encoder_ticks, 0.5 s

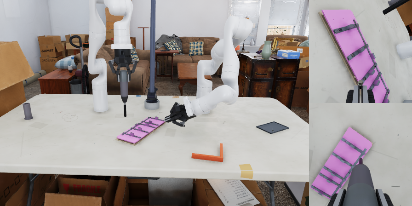R joints 34 17 5 86 -2 77 -22, 430 -108 309, -1 0 -100, 12 -99 -1, 38. L joints -12 54 -15 97 -43 67 83, 440 111 105, -36 -77 -52, -61 -23 76, 2. Camera 1581 92 585, -94 -4 -33, -5 100 0
2438,2244,2109,3021,2024,2928,1800,38,1911,2667,1874,3155,1562,2808,2991,2

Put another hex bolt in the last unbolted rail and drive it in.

2438,2244,2109,3019,2024,2930,1800,28,1918,2745,1781,3100,1560,2775,3182,1
